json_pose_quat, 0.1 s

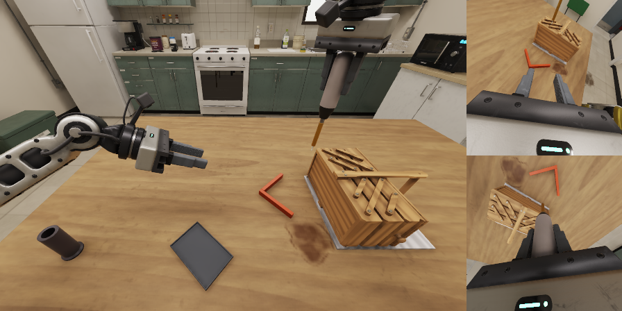R 519 -216 374, 9 -9 -99, 71 71 0, 35. L 425 86 240, 24 -85 -46, -93 -33 14, 40. Base. Camera 126 2 486, 78 2 -62, 2 -100 0
{"right": {"position": [0.519, -0.216, 0.374], "rotation": [0.057, 0.383, 0.922, -0.024], "gripper": 0.035}, "left": {"position": [0.425, 0.086, 0.240], "rotation": [0.345, 0.719, -0.463, 0.388], "gripper": 0.040}, "base": [0.000, 0.000, 0.000]}

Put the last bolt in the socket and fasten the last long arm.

{"right": {"position": [0.553, -0.253, 0.371], "rotation": [0.060, 0.382, 0.922, -0.024], "gripper": 0.026}, "left": {"position": [0.426, 0.138, 0.250], "rotation": [0.295, 0.774, -0.428, 0.362]}}
